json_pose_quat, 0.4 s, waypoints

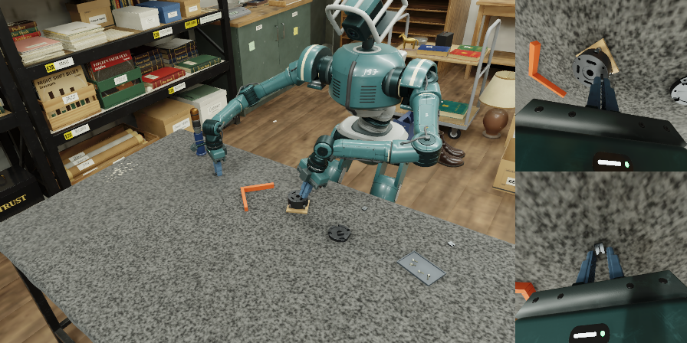R 466 -428 772, 0 0 -100, -45 -89 0, 21. L 471 10 836, 13 -30 -95, 32 92 -25, 4. Base. Camera 1412 636 1671, -63 -56 -54, -63 78 -7
{"right": {"position": [0.466, -0.428, 0.772], "rotation": [0.001, 0.973, -0.231, 0.001], "gripper": 0.021}, "left": {"position": [0.471, 0.010, 0.836], "rotation": [0.088, 0.151, 0.975, -0.140], "gripper": 0.004}, "base": [0.000, 0.000, 0.000]}

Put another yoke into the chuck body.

{"right": {"rotation": [0.001, 0.972, -0.236, 0.002], "gripper": 0.000}, "left": {"position": [0.471, 0.007, 0.835], "rotation": [0.103, 0.162, 0.979, -0.065], "gripper": 0.000}}
